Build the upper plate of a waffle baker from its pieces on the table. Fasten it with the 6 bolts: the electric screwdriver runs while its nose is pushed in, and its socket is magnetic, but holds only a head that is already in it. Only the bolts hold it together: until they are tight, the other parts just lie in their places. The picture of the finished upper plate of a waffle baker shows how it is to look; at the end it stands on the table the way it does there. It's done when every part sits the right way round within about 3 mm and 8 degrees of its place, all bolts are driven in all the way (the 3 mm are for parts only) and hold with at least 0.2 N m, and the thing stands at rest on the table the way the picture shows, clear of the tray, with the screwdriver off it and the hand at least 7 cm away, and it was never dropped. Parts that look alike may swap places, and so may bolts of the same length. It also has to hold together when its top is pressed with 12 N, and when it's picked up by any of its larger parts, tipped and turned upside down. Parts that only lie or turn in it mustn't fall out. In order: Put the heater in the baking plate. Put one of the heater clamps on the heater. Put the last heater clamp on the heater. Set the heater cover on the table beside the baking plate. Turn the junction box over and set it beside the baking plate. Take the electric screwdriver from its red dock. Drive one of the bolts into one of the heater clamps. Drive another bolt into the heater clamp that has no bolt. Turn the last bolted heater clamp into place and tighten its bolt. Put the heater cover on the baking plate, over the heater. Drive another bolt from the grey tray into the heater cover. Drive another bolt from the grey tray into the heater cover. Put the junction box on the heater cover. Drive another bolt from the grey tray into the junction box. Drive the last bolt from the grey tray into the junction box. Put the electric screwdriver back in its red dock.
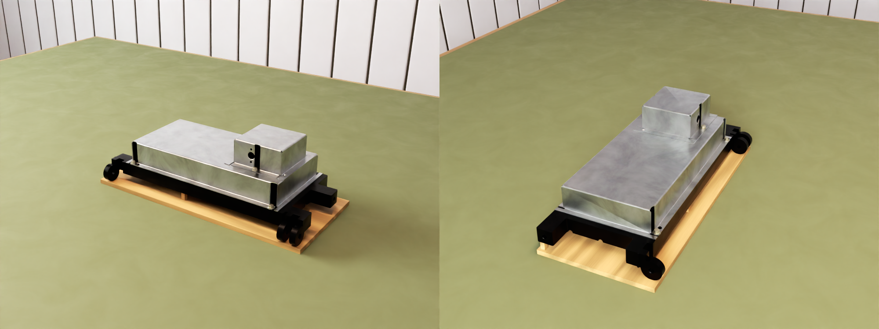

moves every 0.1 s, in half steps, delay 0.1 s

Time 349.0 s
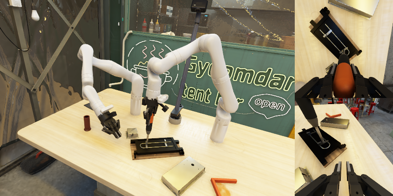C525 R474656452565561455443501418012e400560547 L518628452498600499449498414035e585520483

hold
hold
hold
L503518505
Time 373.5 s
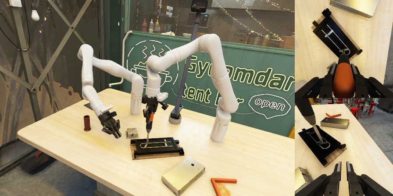C525 R474656452565561455443501418012e400560547 L518626453500600500449500414035e585521483

L496508497
L496506497
L499506498
L500506500
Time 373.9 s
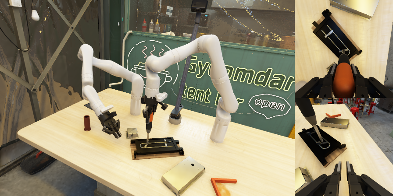C525 R474656452565561455443501418012e400560547 L517626452500600500449500414035e584521483

L503506501
hold
L503504501
L503504501
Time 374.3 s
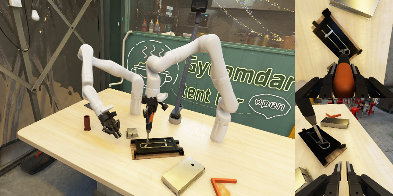C525 R474656452565561455443501418012e400560547 L518626453500600501449500414035e585521482

L501506502
L499506503
L497506504
hold
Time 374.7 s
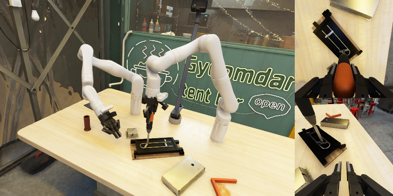C525 R474656452565561455443501418012e400560547 L518626453500600500449500414035e585521483

L497504504
hold
L500506500
hold
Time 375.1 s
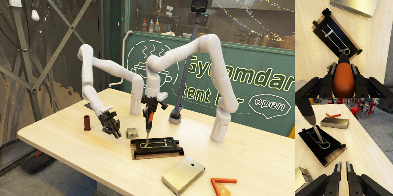C525 R474656452565561455443501418012e400560547 L517626453500600500449500414035e585521483

hold
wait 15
L502506499
L502508499
L502510499
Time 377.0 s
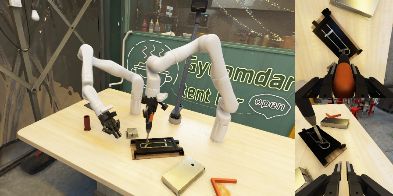C525 R474656452565561455443501418012e400560547 L517626453499600500449500414035e585521483

L502512499
hold
L501512502
L501514502
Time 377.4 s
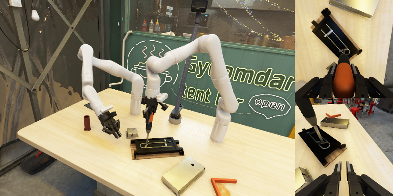C525 R474656452565561455443501418012e400560547 L517627452499600500449500414035e584521483

L500500500500500500500
hold
hold
L503506501
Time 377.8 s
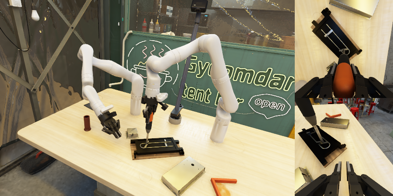C525 R474656452565561455443501418012e400560547 L517626452499600500449500414035e585521483

hold
hold
hold
hold
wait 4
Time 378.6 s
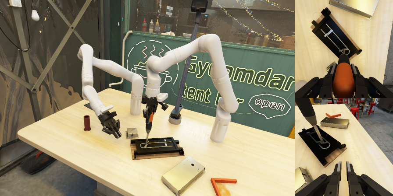C525 R474656452565561455443501418012e400560547 L517626452499600500449500414035e585521483

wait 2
L501504502501500497500
L502506499
hold
L504506500
L504506500
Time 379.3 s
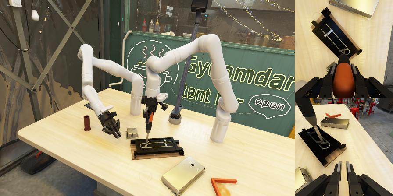C525 R474656452565561455443501418012e400560547 L517626452499600500449500414035e585521482

L505506502
L505504502
L505502504
L503504505
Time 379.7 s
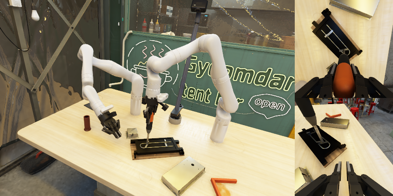C525 R474656452565561455443501418012e400560547 L518627452499600500449500414035e585521483

L500502504
L498502505
L497502504
L496502502
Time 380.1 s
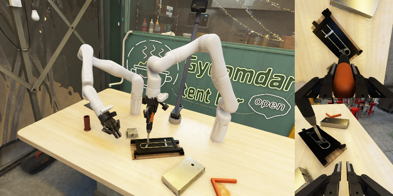C525 R474656452565561455443501418012e400560547 L518627453500600500449499414035e585521483

L497502499
L497504499
L499502498
hold
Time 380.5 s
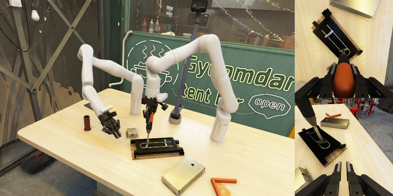C525 R474656452565561455443501418012e400560547 L518627453500600500449500414035e584521483

L502502499
L503502501
hold
L501500502
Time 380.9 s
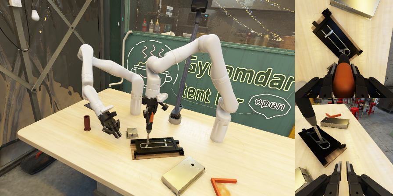C525 R474656452565561455443501418012e400560547 L518627453500600500449500414035e585521483

L500502504
hold
L499502503
L498502501
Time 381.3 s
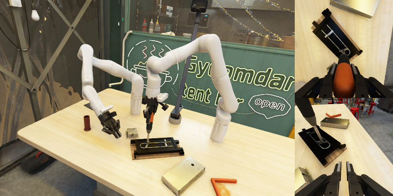C525 R474656452565561455443501418012e400560547 L518627453500600500449500414035e585521483

L497502499
hold
hold
L500502500
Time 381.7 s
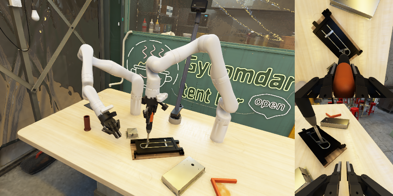C525 R474656452565561455443501418012e400560547 L518627453500600500449500414035e584521483

hold
hold
L501502502
hold
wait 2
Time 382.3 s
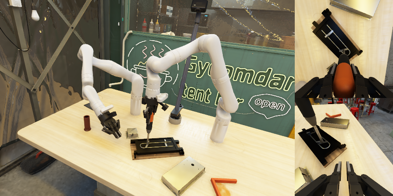C525 R474656452565561455443501418012e400560547 L518627453500600500449500414035e585521483

L500502500
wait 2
L501504502
L503510501
L504512503
L504512503
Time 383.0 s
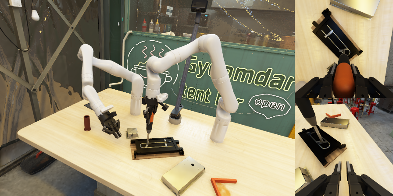C525 R474656452565561455443501418012e400560547 L518627453500600500449500414035e585521483

L504514503
L504516503
L504516503
L504518503
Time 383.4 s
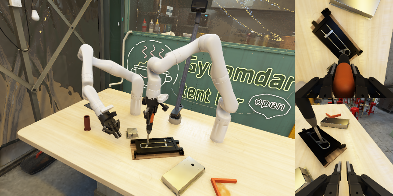C525 R474656452565561455443501418012e400560547 L518628453499600500449499414035e585520483

L504520503
L505520502
L505522502
hold
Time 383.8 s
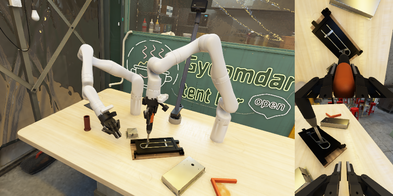C525 R474656452565561455443501418012e400560547 L518628453499600500449499414035e585520483

hold
L504522503
hold
hold
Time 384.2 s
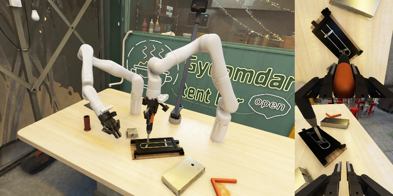C525 R474656452565561455443501418012e400560547 L518628453499600500449499414035e585520483

hold
L505522502
hold
hold
